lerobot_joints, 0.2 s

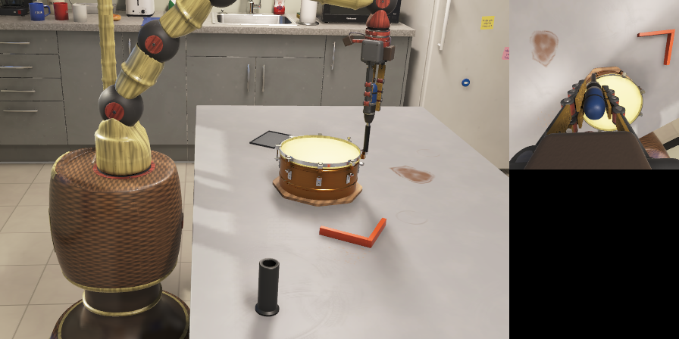R joints 10 31 6 61 -1 82 25, 723 -128 256, 0 -1 -100, -57 -82 1, 30. Torso joints 41. Base. Camera 264 -1623 694, 9 92 -39, 100 -8 3
{"j1.pos": 10.3, "j2.pos": 31.3, "j3.pos": 6.1, "j4.pos": 60.7, "j5.pos": -0.9, "j6.pos": 81.6, "j7.pos": 24.8, "grip.pos": 23, "t1.pos": 41.0, "forward.pos": 0.0, "left.pos": 0.0, "turn_left.pos": 0.0}

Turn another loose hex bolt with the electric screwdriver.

{"j1.pos": 10.3, "j2.pos": 32.1, "j3.pos": 6.1, "j4.pos": 60.3, "j5.pos": -1.0, "j6.pos": 82.5, "j7.pos": 24.9, "grip.pos": 0, "t1.pos": 40.6, "forward.pos": 0.0, "left.pos": 0.0, "turn_left.pos": 0.0}
